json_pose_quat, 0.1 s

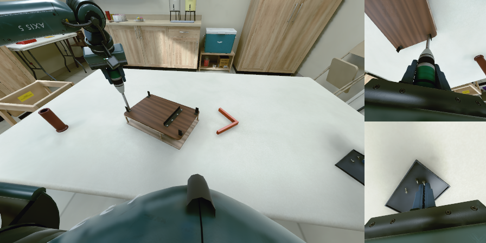R 395 -665 15, 0 0 -100, -11 -99 0, 2. L 535 309 225, 30 16 -94, -50 87 -1, 37. Base. Head 6 45. Camera 111 9 444, 70 7 -71, 10 -99 0
{"right": {"position": [0.395, -0.665, 0.015], "rotation": [0.000, 0.998, -0.058, 0.002], "gripper": 0.002}, "left": {"position": [0.535, 0.309, 0.225], "rotation": [0.166, -0.255, 0.952, 0.041], "gripper": 0.037}, "base": [0.000, 0.000, 0.000], "head": [0.104, 0.784]}

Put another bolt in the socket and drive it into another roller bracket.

{"right": {"position": [0.394, -0.660, 0.029], "rotation": [-0.009, 0.999, -0.053, 0.003], "gripper": 0.000}, "left": {"position": [0.534, 0.309, 0.224], "gripper": 0.000}, "head": [0.107, 0.787]}
